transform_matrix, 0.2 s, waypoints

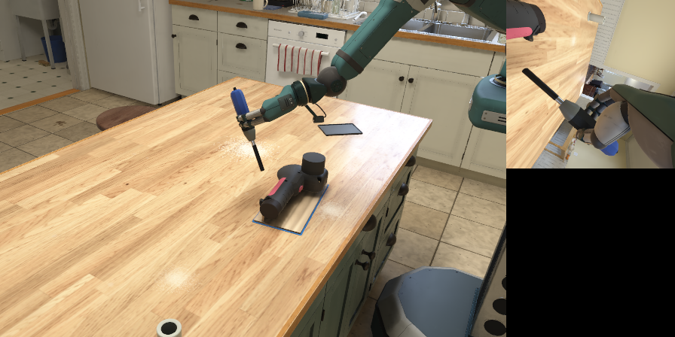R 635 493 230, 89 5 -45, -4 100 3, 26, tips 16 24 124, 25 65 125, 6 65 125. Base. Camera 78 1395 653, 45 -76 -47, -85 -52 4
matrix: -0.452 -0.035 0.891 0.635 0.012 0.999 0.045 0.493 -0.892 0.031 -0.451 0.230; gripper: 0.026; thumb: 0.016 0.024 0.124; index: 0.025 0.065 0.125; middle: 0.006 0.065 0.125
base: 0.000 0.000 0.000

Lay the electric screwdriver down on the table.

matrix: -0.673 0.202 0.712 0.689 0.161 0.979 -0.126 0.422 -0.722 0.030 -0.691 0.202; gripper: 0.012; thumb: 0.019 0.057 0.112; index: 0.022 0.048 0.119; middle: 0.006 0.051 0.119
